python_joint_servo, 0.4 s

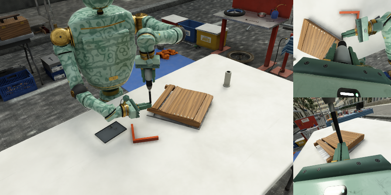R joints 38 -1 -23 68 114 -83 123, 520 81 140, 0 99 -12, 100 0 0, 2. L joints 98 21 -75 86 137 -133 84, 521 90 294, 0 1 -100, -50 -87 0, 36. Torso joints 304. Base. Camera 1468 -292 893, -77 30 -57, 40 92 -6
right.servo_j([0.658, -0.017, -0.393, 1.196, 1.985, -1.443, 2.143])
right.gripper.move(0.002)
left.servo_j([1.710, 0.366, -1.302, 1.496, 2.399, -2.329, 1.464])
left.gripper.move(0.036)
torso.move(0.304)
base.move(0.000, 0.000, 0.000)

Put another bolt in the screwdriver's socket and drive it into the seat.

right.servo_j([0.658, -0.018, -0.392, 1.194, 1.991, -1.446, 2.140])
right.gripper.move(0.000)
left.servo_j([1.713, 0.367, -1.299, 1.495, 2.404, -2.326, 1.461])
left.gripper.move(0.026)
